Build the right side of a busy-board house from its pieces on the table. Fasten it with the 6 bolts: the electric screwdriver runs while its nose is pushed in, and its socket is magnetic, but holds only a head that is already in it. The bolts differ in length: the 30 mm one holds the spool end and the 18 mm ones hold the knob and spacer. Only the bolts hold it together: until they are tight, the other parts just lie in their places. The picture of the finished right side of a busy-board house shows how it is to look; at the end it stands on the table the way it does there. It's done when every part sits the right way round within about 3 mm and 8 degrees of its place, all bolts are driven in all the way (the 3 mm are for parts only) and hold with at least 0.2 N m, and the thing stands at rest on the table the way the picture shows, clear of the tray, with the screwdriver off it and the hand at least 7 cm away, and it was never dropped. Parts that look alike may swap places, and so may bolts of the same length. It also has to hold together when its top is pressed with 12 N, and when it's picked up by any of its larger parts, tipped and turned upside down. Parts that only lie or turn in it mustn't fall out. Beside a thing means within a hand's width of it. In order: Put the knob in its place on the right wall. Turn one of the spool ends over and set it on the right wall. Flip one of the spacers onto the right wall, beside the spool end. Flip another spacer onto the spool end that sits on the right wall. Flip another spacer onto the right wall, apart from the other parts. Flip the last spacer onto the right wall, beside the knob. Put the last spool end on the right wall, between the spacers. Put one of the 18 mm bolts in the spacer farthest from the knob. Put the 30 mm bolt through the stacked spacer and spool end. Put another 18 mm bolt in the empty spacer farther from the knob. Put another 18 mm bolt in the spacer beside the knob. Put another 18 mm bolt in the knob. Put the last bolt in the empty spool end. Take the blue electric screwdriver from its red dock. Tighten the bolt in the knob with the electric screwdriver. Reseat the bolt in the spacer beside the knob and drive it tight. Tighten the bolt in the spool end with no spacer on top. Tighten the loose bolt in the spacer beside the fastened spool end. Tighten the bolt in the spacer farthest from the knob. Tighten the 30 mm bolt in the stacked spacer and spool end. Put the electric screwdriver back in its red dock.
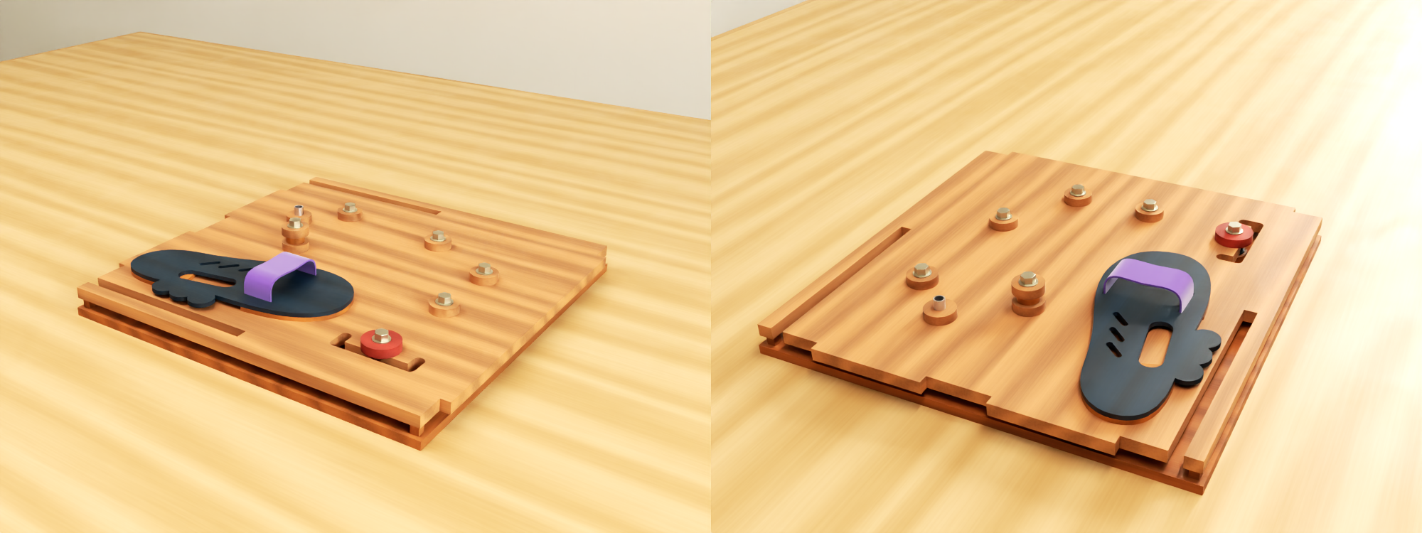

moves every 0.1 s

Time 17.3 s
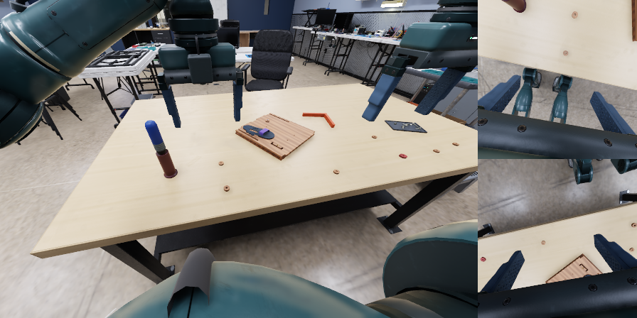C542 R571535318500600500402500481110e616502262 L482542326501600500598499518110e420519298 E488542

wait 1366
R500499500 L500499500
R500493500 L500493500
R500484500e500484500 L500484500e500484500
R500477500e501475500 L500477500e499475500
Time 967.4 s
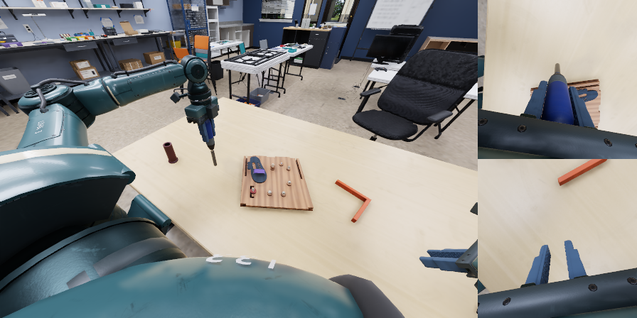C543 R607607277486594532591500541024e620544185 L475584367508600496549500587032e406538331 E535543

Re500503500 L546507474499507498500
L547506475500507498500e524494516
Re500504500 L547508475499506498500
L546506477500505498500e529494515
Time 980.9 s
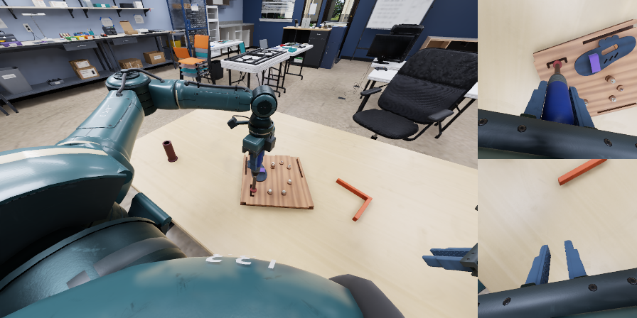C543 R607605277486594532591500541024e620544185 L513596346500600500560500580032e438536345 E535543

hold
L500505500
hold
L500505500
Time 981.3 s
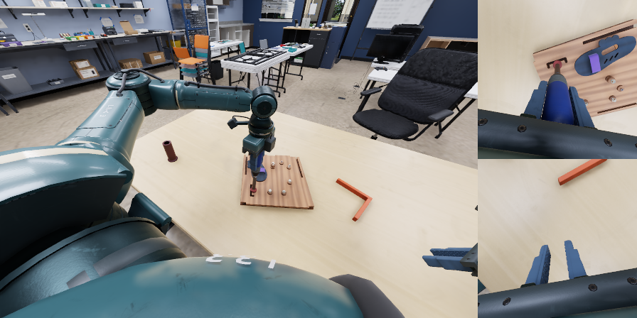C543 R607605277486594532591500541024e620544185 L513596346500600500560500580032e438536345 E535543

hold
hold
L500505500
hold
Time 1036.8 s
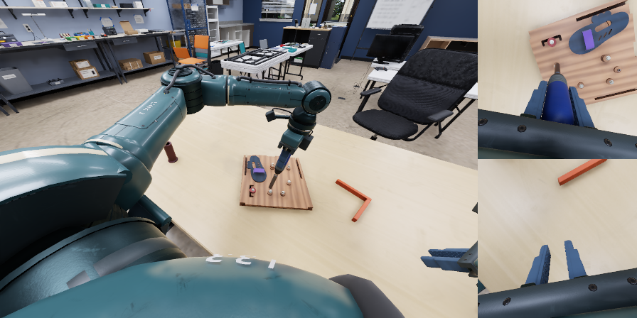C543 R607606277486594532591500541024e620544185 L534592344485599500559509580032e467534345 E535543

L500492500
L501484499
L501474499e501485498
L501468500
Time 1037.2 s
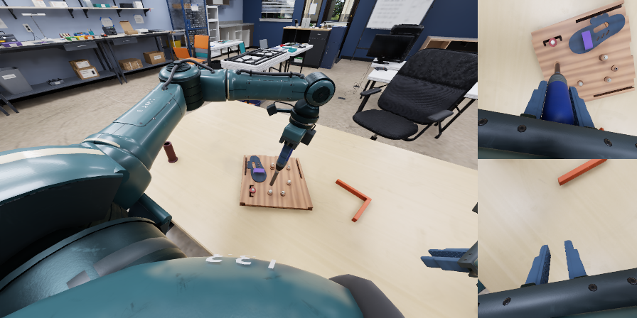C543 R607606277486594532591500541024e620544185 L534586343485599500559509580032e467531344 E535543

L500468501
L500473501
L500481500
L499489499
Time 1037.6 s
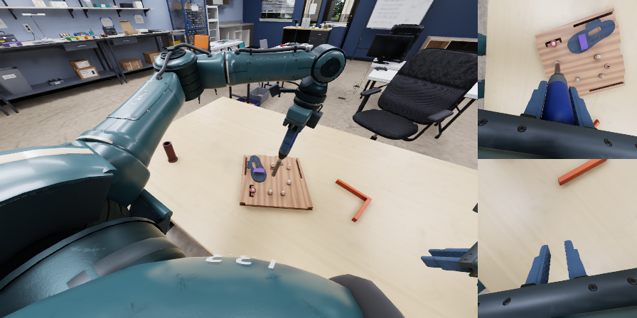C543 R607606277486594532591500541024e620544185 L534575344485599500559509580032e467526344 E535543

L500494500
hold
L500499500
hold
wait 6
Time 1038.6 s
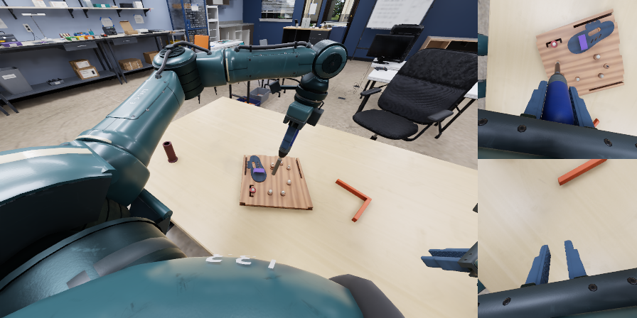C543 R607606277486594532591500541024e620544185 L534573344485599500559509580032e467525343 E535543

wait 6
B500503500
B500509500
B500516500
B499519500
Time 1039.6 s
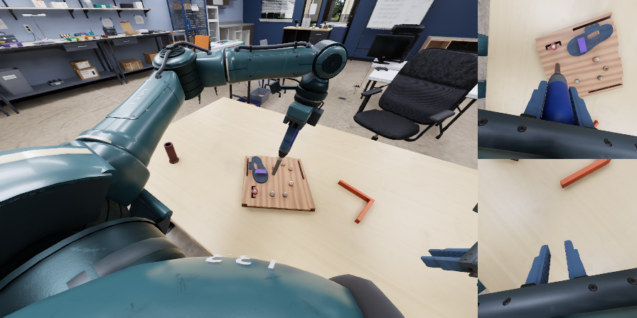C543 R607606277486594532591500541024e620544185 L534573344485599500559509580032e467525344 E535543

B499516500
L500499499
hold
hold
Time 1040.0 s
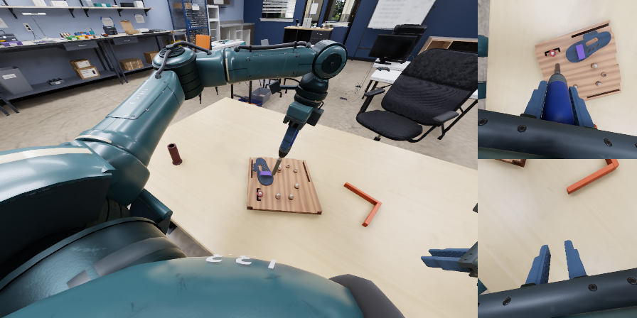C543 R607606277486594532591500540024e620544185 L534573344485599500559509580032e467525343 E535543

hold
hold
hold
hold
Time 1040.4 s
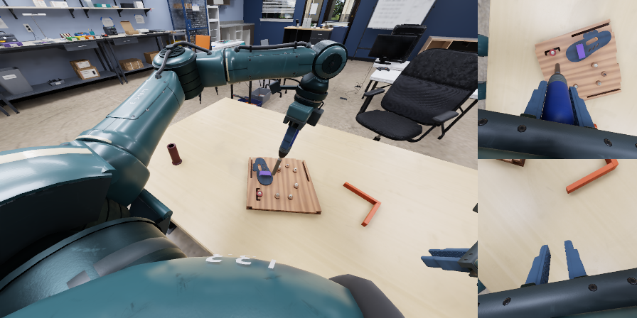C543 R607606277486594532591500541024e620544185 L534573344485599500559509580032e467525343 E535543

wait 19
L499494500
L497486502e497486497
L487484508500500499500
L472489517500500498500e469492502
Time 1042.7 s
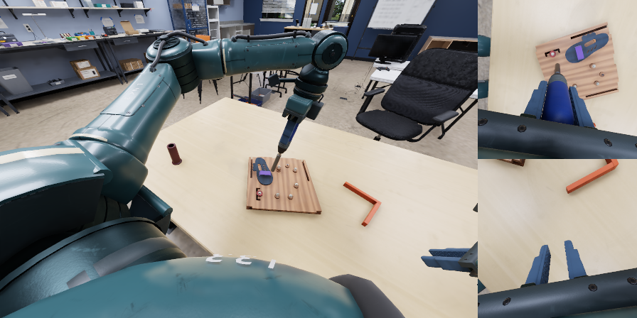C543 R607606277486594532591500541024e620544185 L531568345485599500559509580032e464521343 E535543

L460496524500500497500
L456501526500500495500
L456505526500500494500
L456506526500500494500
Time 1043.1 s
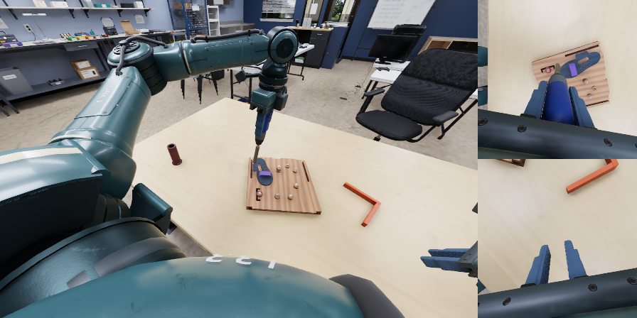C543 R607607277486594532591500541024e620544185 L516569355491600500559505580032e444524344 E535543

L459506525501500494500
L464505522501500495500e464507491
L472504517500500497500
L481502512
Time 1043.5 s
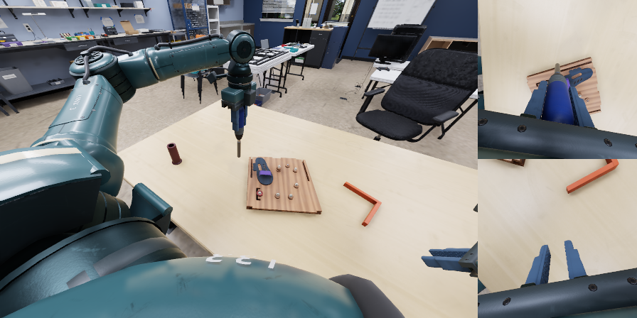C543 R607606277486594532591500541024e620544185 L498571367500600501560499580032e428527341 E535543

L488501507
L495501503
hold
hold
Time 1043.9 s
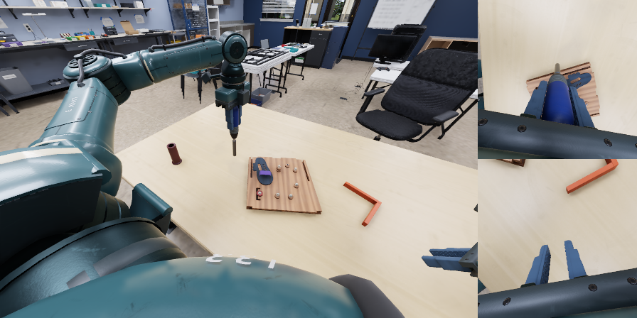C543 R607606277486594532591500540024e620544185 L495572369500600501560499580032e426528341 E535543

hold
hold
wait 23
R497500502500500500497
R491501507
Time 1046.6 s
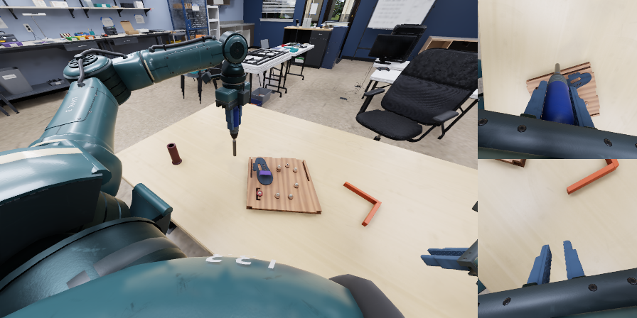C543 R606606278486594532591500541021e620544186 L495572369500600501560499580032e426528341 E535543

R483502514499500499500
R474504522497500499500
R466505528496500498500
R463505529496500498500e499501548
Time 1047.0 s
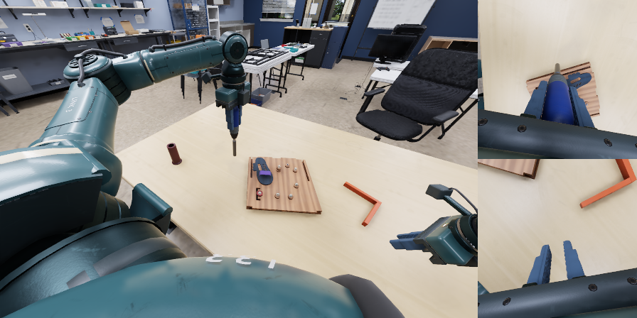C543 R594608288488595527591500541021e621546199 L495572369500600501560499580032e426528341 E535543

R461504529496500498500
R461504529495500498500
R462504529495500497500
R461503529495500497500
